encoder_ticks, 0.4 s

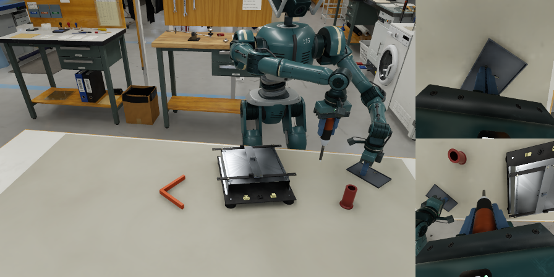R joints 97 2 -97 54 -77 92 51, 548 0 255, -7 0 -100, 0 -100 0, 34. L joints 44 30 -49 74 51 -91 75, 515 230 15, -2 -2 -100, -71 71 0, 2. Torso joints 410. Base. Camera 1438 -528 822, -84 9 -53, 11 99 -2
3155,2073,949,2657,1172,3092,2629,34,2543,2386,1495,2893,2624,1016,2896,2,410,0,0,2048

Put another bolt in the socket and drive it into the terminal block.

3157,2073,949,2659,1172,3093,2630,0,2543,2386,1495,2893,2623,1016,2897,10,411,0,0,2048
